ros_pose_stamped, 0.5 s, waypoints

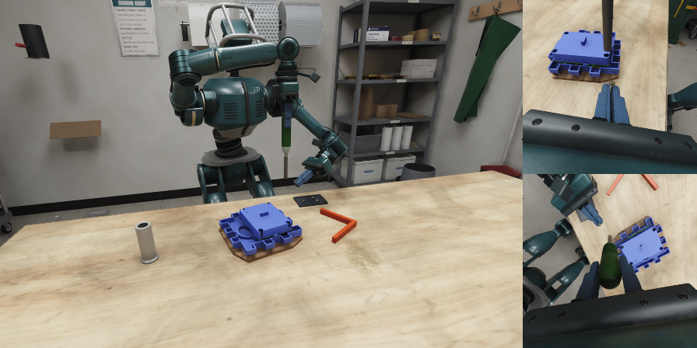R 461 0 324, 0 0 -100, 95 -33 0, 30. L 452 58 103, 6 -87 -49, -98 3 -18, 3. Base. Camera 1174 -435 466, -84 41 -35, 44 90 -2
right_pose: {position: {x: 0.4610, y: 0.0004, z: 0.3242}, orientation: {x: 0.814, y: 0.581, z: -0.001, w: 0.001}}
right_gripper: {position: 0.0302}
left_pose: {position: {x: 0.4520, y: 0.0579, z: 0.1031}, orientation: {x: 0.568, y: -0.648, z: 0.405, w: 0.305}}
left_gripper: {position: 0.0026}
base: {forward: 0.0000, left: 0.0000, turn_left: 0.000}

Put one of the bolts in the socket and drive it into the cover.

right_pose: {position: {x: 0.4608, y: 0.0004, z: 0.3251}, orientation: {x: 0.814, y: 0.581, z: 0.001, w: 0.000}}
right_gripper: {position: 0.0000}
left_pose: {position: {x: 0.4596, y: 0.0232, z: 0.1092}, orientation: {x: 0.621, y: -0.567, z: 0.401, w: 0.363}}
left_gripper: {position: 0.0000}
base: {forward: 0.0001, left: 0.0001, turn_left: 0.000}
